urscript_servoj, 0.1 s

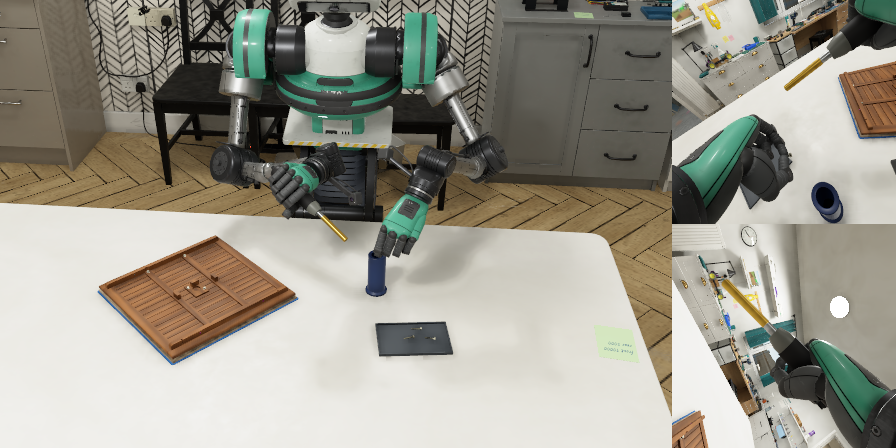R joints 38 9 -51 104 -60 -83 30, 581 -83 240, 61 -66 -43, 69 19 69, 0, tips 37 65 102, 20 37 69, 5 35 70, -9 29 68, -21 28 68. L joints 37 32 -21 105 49 -73 16, 563 136 139, 0 -29 -96, -95 31 -9, 0, tips 17 -39 106, 20 -51 108, 7 -44 65, -10 -43 58, -21 -41 52. Torso joints 233. Base. Camera 1855 156 1027, -84 -7 -53, -9 100 0
servoj([0.6625, 0.1485, -0.8852, 1.8188, -1.0458, -1.4433, 0.5247]) # right
rq_move(255) # right
set_thumb([0.037, 0.065, 0.102]) # right
set_index([0.020, 0.037, 0.069]) # right
set_middle([0.005, 0.035, 0.070]) # right
set_ring([-0.009, 0.029, 0.068]) # right
set_little([-0.021, 0.028, 0.068]) # right
servoj([0.6395, 0.5609, -0.3704, 1.8264, 0.8526, -1.2676, 0.2843]) # left
rq_move(255) # left
set_thumb([0.017, -0.039, 0.106]) # left
set_index([0.020, -0.051, 0.108]) # left
set_middle([0.007, -0.044, 0.065]) # left
set_ring([-0.010, -0.043, 0.058]) # left
set_little([-0.021, -0.041, 0.052]) # left
set_torso([0.233])
set_base([0.000, 0.000, 0.0000])

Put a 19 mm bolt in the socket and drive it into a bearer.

servoj([0.5627, 0.2134, -0.8990, 1.8672, -1.0535, -1.3447, 0.7259]) # right
set_thumb([0.034, 0.071, 0.099]) # right
set_index([0.021, 0.044, 0.053]) # right
set_middle([0.005, 0.044, 0.053]) # right
set_ring([-0.010, 0.041, 0.047]) # right
set_little([-0.023, 0.040, 0.045]) # right
servoj([0.6387, 0.5613, -0.3702, 1.8277, 0.8521, -1.2675, 0.2846]) # left
set_thumb([0.018, -0.042, 0.104]) # left
set_index([0.020, -0.047, 0.105]) # left
set_middle([0.007, -0.044, 0.064]) # left
